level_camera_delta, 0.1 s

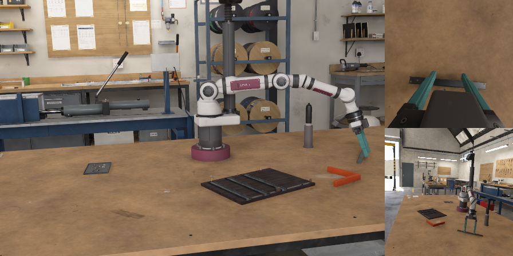R 709 422 1642, 30 94 -16, -46 0 -89, 64. Camera 447, -1 18 98, 100 3 0

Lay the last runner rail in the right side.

R494509503
